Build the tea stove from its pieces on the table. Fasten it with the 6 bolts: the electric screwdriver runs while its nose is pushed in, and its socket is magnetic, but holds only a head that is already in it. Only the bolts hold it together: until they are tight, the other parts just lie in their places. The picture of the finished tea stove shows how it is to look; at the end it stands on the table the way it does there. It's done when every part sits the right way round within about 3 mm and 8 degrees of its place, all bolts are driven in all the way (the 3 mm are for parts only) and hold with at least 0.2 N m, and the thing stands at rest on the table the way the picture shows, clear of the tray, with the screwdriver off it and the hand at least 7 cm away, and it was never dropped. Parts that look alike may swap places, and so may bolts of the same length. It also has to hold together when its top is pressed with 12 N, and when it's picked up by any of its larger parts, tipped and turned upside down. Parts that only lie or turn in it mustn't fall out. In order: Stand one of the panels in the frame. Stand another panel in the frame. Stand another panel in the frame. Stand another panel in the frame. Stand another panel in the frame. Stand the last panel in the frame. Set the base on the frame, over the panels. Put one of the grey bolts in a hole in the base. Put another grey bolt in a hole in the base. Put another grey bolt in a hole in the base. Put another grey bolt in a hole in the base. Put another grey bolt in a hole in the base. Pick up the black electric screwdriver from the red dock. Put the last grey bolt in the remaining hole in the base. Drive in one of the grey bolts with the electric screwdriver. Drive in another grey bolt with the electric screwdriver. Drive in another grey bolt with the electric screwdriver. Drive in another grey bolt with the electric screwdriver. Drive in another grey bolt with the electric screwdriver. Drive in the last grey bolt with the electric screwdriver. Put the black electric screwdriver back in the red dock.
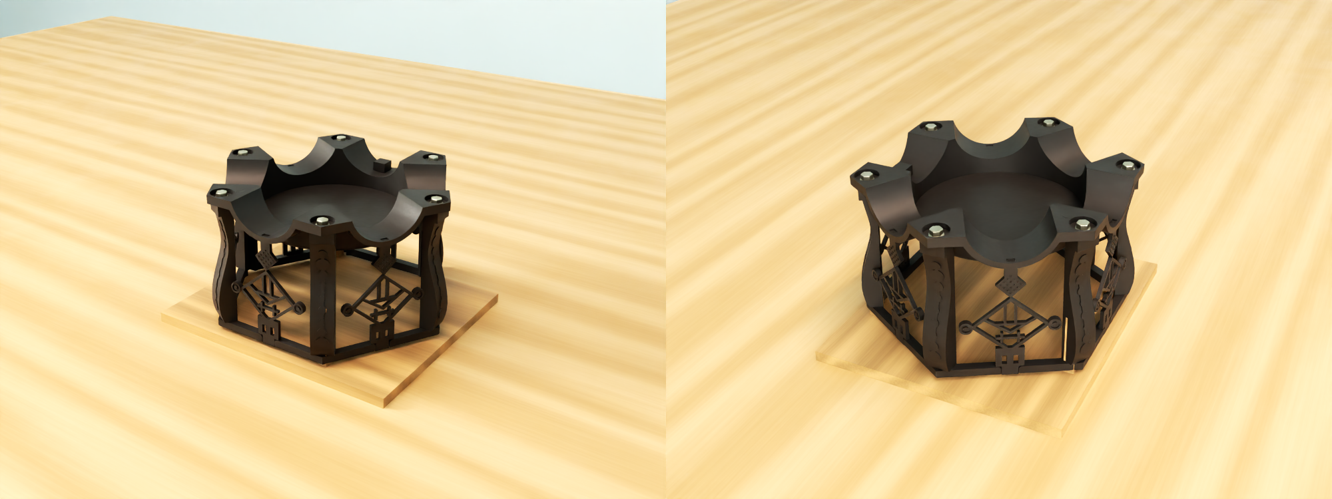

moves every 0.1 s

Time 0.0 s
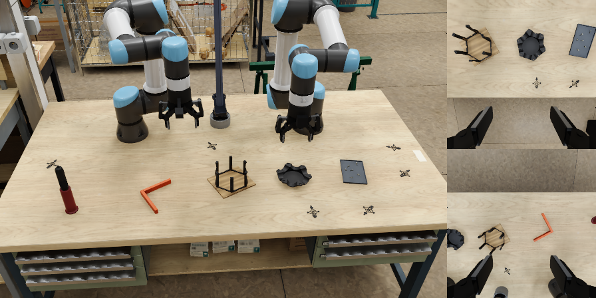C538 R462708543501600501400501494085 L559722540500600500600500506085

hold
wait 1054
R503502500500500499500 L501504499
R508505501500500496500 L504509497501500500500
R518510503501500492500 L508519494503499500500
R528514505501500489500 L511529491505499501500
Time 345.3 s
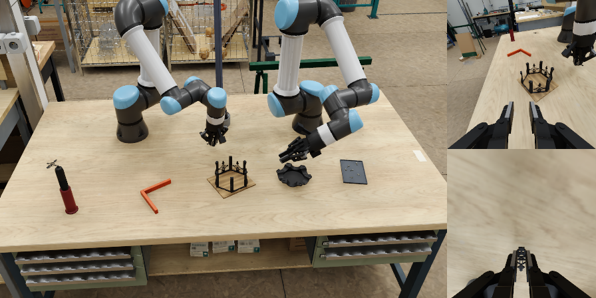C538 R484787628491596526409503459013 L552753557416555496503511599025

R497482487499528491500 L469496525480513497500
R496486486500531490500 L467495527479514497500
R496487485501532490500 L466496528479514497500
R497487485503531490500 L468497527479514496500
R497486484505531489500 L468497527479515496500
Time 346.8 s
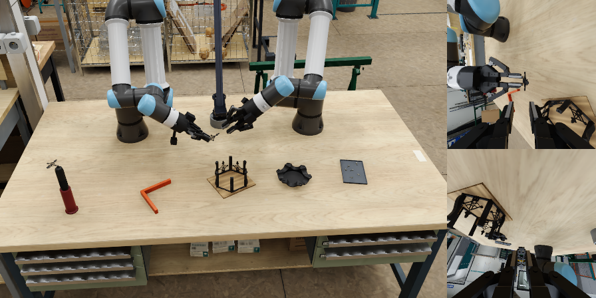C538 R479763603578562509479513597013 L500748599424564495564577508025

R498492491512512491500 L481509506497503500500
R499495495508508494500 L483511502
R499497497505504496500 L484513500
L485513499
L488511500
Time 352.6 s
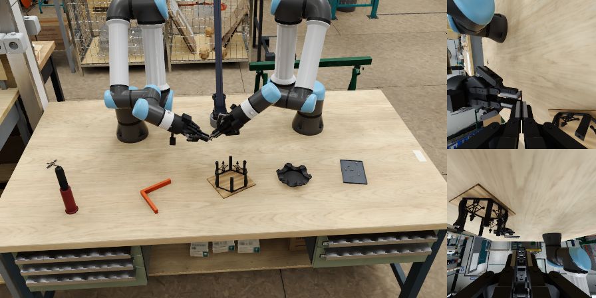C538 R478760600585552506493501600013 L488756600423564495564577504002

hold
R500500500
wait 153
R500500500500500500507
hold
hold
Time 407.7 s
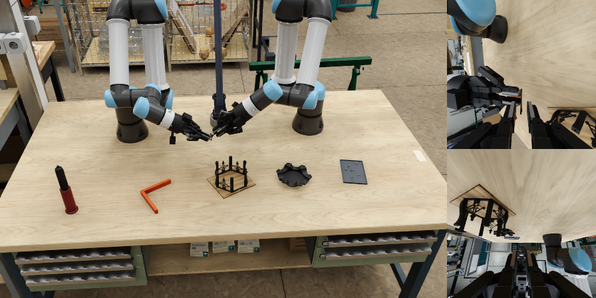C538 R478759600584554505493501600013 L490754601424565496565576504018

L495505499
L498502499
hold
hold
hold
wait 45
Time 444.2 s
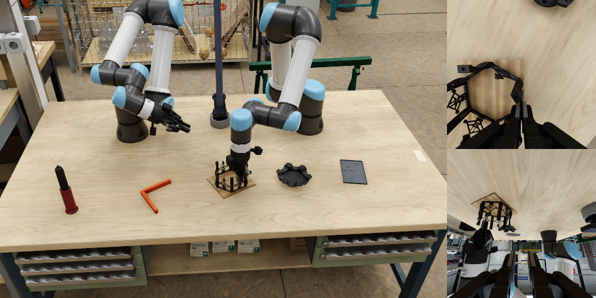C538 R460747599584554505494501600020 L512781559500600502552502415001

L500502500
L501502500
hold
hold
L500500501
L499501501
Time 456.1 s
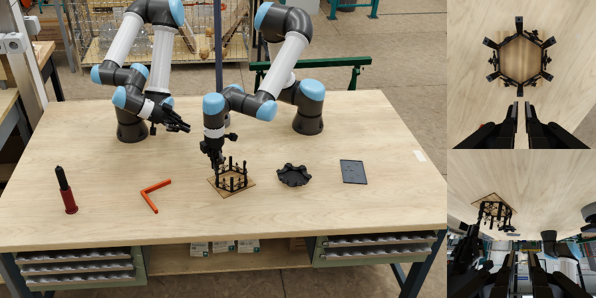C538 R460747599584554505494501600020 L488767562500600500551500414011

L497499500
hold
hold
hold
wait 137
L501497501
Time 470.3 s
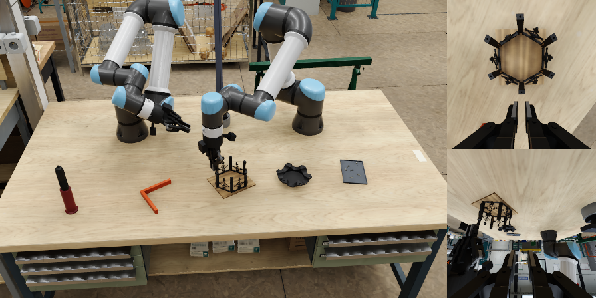C538 R460747599584554505494501600020 L487767562500600500550500414011

L502492502500500500540
L508492508500507500540
L516496516500519500540
L522501522500527500528
L524503524500530500500
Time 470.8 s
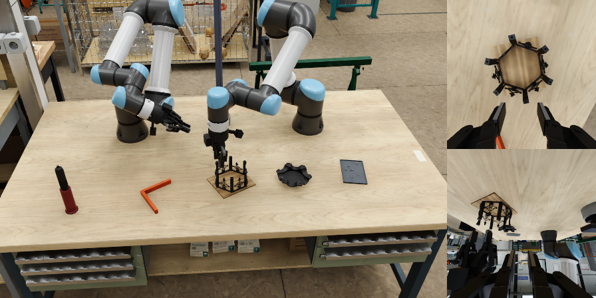C538 R460747598584554505494501600020 L493765568500600500528500404052

L525504524500531500500
L525504523500532500500
L525505523500531500500
L524505523500530499500
L520506520500526499500
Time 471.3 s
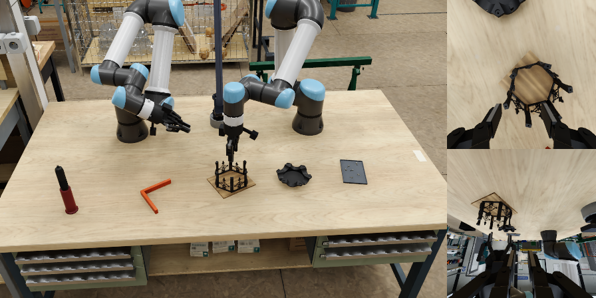C538 R460747599584554505494501600020 L506767580499600500475500403063

L516509515500519499500
L510510510500511499500
L504509504500504500500
L501506501
hold
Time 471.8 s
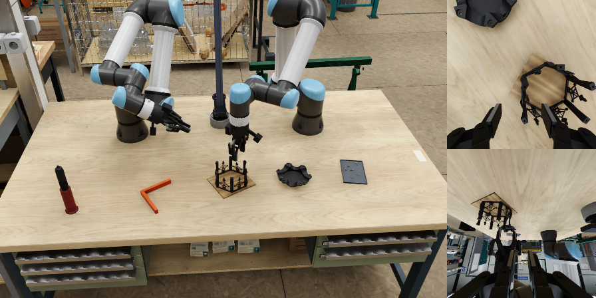C538 R460747599584554505494501600020 L512771586500600500452500412063

hold
hold
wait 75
L500502500
L500507500
L500514500
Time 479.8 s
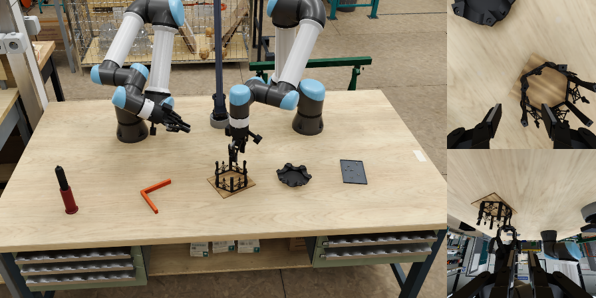C538 R460747599584554505494501600020 L512773586500600500452500412063

L499519500
L499520499499500500500
L500516499
L500509500499500501500
L500504500
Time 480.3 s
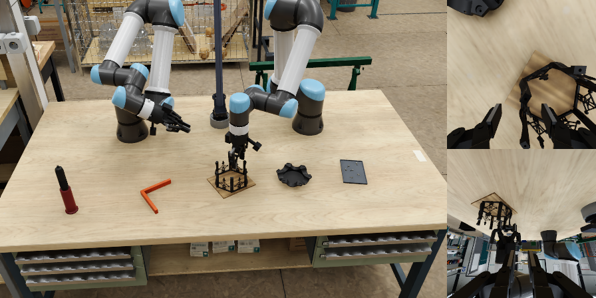C538 R460747599584554505494501600020 L511782585499600499452499412063

hold
hold
L500500500500500500483
hold
hold
hold
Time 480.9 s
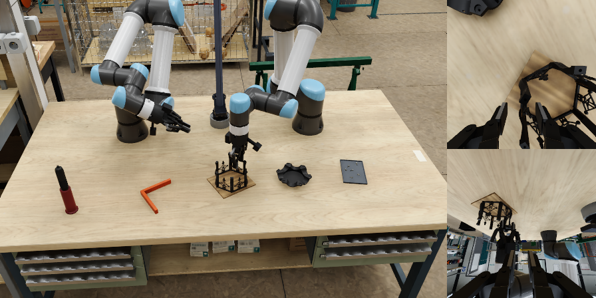C538 R460747599584554505494501600020 L511782585499600499452499412046

L500500500500500500487
hold
hold
hold
L500500500500500500488
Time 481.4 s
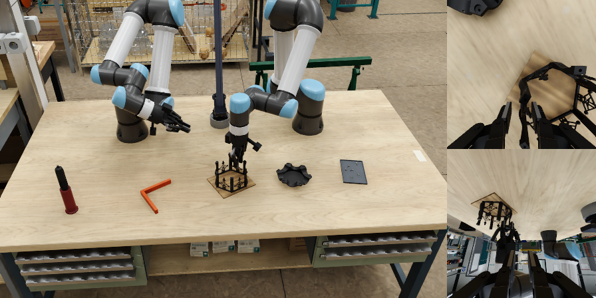C538 R460747599584554505494501600020 L511782585499600499452499412024

hold
hold
hold
L500500500500500500490
hold
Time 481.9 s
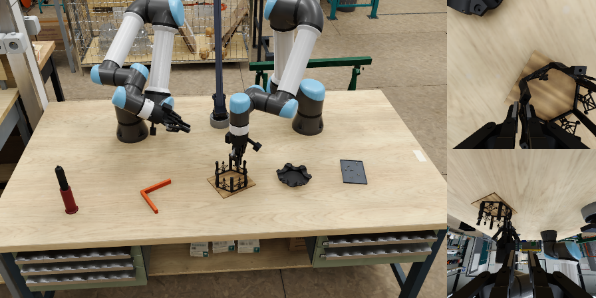C538 R460747599584554505494501600020 L511782585499600499452499412010

hold
hold
L500500500500500500497
hold
L500500500500500500495
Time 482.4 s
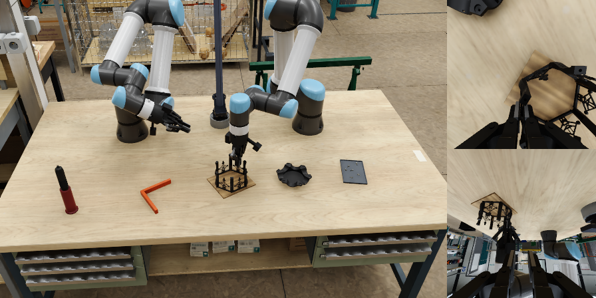C538 R460747599584554505494501600020 L511782585499600499452499412005

hold
hold
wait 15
L500499500
L500498501499500500500
hold
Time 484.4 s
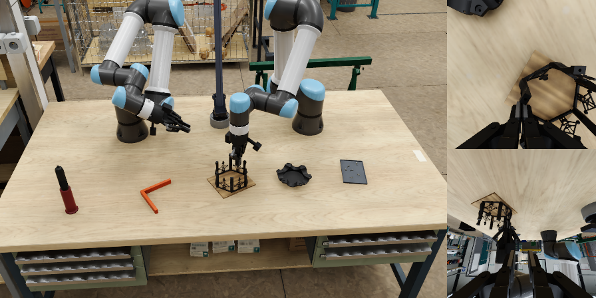C538 R460747599584554505494501600020 L511781585499600499452498412002

hold
L499501500
L499501499
L499502499
hold
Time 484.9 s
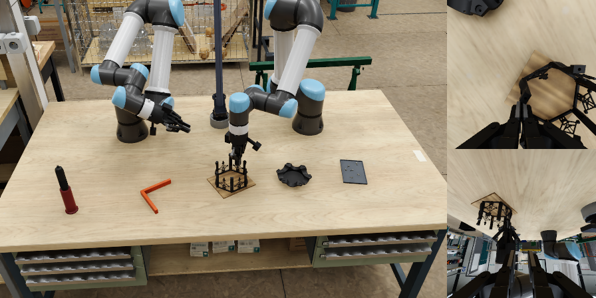C538 R460747599584554505494501600020 L511782585500600499452499412002

L500502500
hold
hold
hold
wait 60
L500502500500500500509
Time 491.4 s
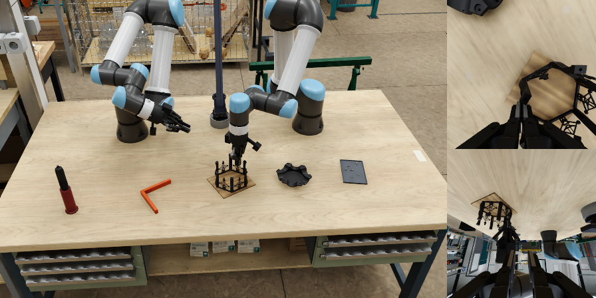C538 R460747599584554505494501600020 L511782585500600498452498412002

hold
hold
hold
hold
hold
L500500499500500500506
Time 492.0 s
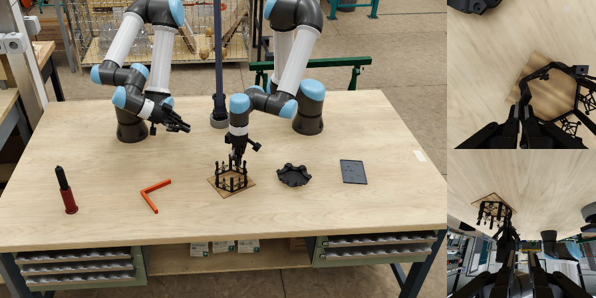C538 R460747599584554505494501600020 L511782585500600498452498412006

hold
L500499500
L500495500
L500490500
L500484501
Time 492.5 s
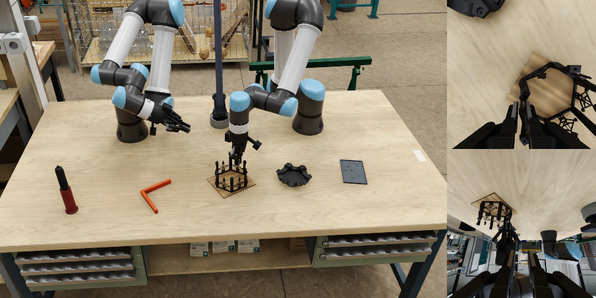C538 R460747599584554505494501600020 L511779585499600498452498412011

L499481501
L499484500
L500490500500500500500
hold
L500499500
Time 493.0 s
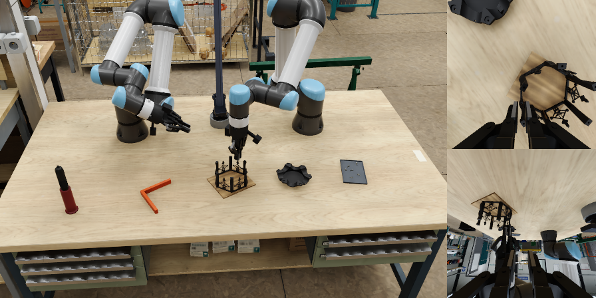C538 R460747599584554505494501600020 L511773586499600498452498412011

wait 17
L500499500
L499495500
L498490500
L486487498
L472487496
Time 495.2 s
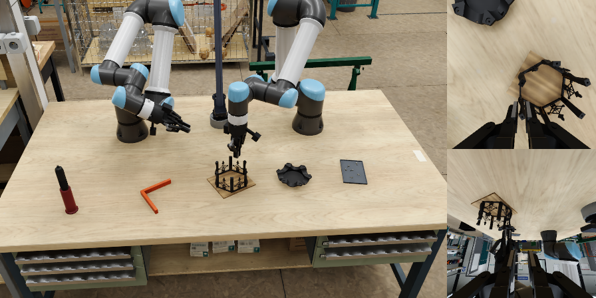C538 R460747599584554505494501600020 L510770585499600498452498412011

L464491495501500499500
L462495494502500500500
L466499495
L472500495501501500500
L480500496
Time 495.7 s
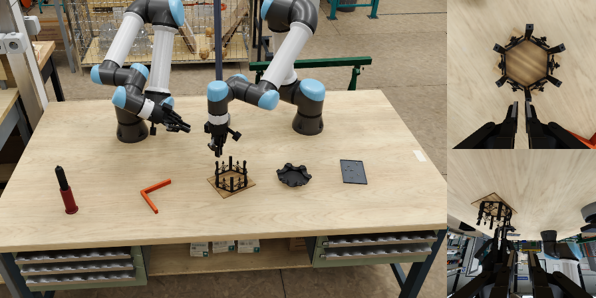C538 R460747599584554505494501600020 L490767582501600500452500413011

L488500497
L494499499
L498500500
hold
hold
hold
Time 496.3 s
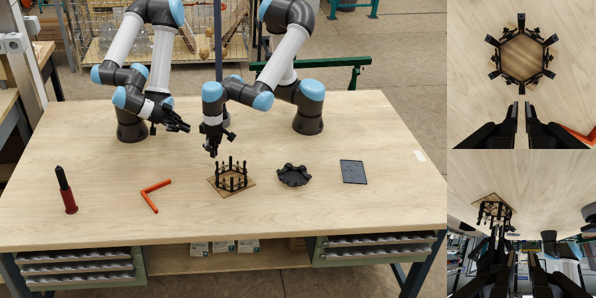C538 R460747598584554505494501600020 L487767582500600500451500413011

hold
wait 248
L500497500
L499492499
L492487495
L482484490
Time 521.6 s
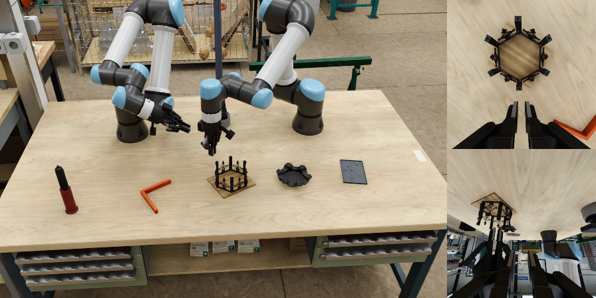C538 R460747598584554505494501600020 L484763580500600500451500413011

L474484484
L468485479
L464487476
L462486476
R503501499499500501511 L463486476
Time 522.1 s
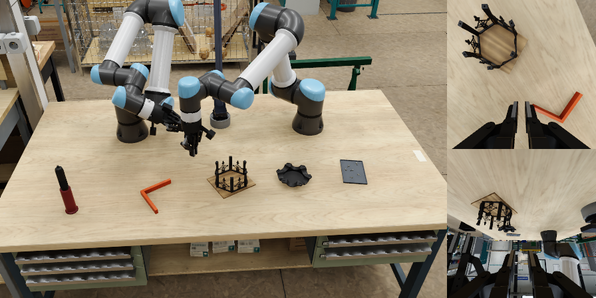C538 R460747598584554505494501600020 L466755569501600500451501413011

R509503499497500502500 L463487475
R520507499495499505500 L464488476
R532509498491498510500 L468489478
R541511497488497513500 L474490481
R546512497487497513500 L479493485
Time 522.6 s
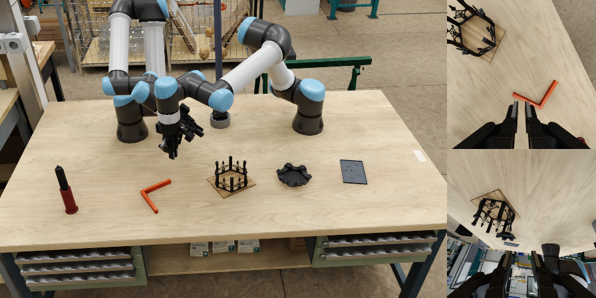C538 R473751598575566502488511599031 L450749558501600500451501413011

R547513497487497513500 L484495489
R549514497487497514500 L490496493
R551515497487496514500 L494497496
R550515497488495514500
R549516497489495514500
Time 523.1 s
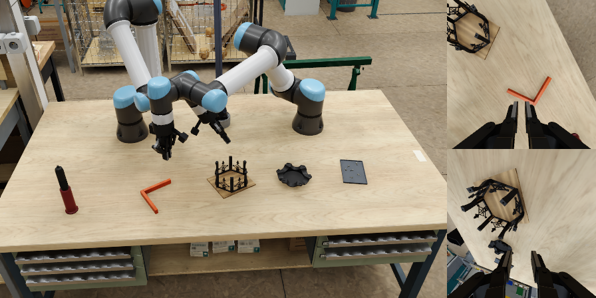C538 R502760596552585490472528592031 L444747554500600500451501413011

R548516497489495514500
R548516496490494515500
R548515496491493516500
R548514496491493516500
R548514497492493516500
